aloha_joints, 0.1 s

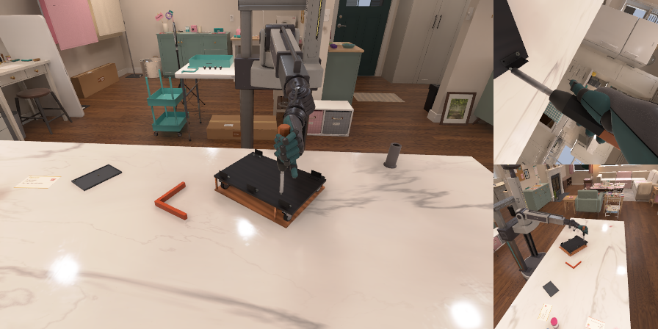R joints -6 80 168 -67 -24 -11, 877 -25 229, 53 -79 -31, 81 58 -9, 0, tips 65 96 79, 21 41 86, 5 33 79, -11 31 73, -28 39 71. Torso joints 685. Base. Camera 1474 -27 573, -85 -8 -52, -9 100 -1
[-0.099, 1.404, 0.168, -1.161, -0.418, -0.189, 0.00, 0.065, 0.096, 0.079, 0.021, 0.041, 0.086, 0.005, 0.033, 0.079, -0.011, 0.031, 0.073, -0.028, 0.039, 0.071, 0.685, 0.000, 0.000, 0.000]

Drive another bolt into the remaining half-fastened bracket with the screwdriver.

[-0.111, 1.391, 0.171, -1.269, -0.427, -0.084, 0.00, 0.064, 0.095, 0.080, 0.021, 0.039, 0.081, 0.005, 0.033, 0.071, -0.011, 0.031, 0.068, -0.028, 0.038, 0.069, 0.685, 0.000, 0.000, 0.000]
